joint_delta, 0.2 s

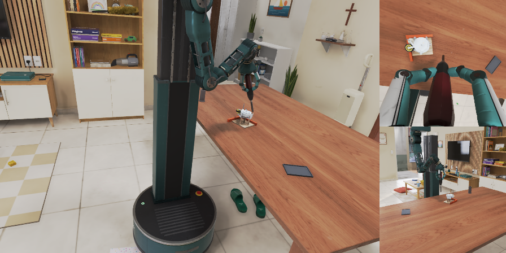R joints -98 9 123 28 -100 121, -4 384 259, 12 26 -96, 96 -28 4, 25, tips 0 -22 149, 17 10 149, -18 10 148. Torso joints 789. Base. Camera 1091 -374 627, -84 33 -44, 33 94 8

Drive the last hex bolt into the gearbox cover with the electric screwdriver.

R470591419511485660485t499530481i483475484m520476482 B500500500
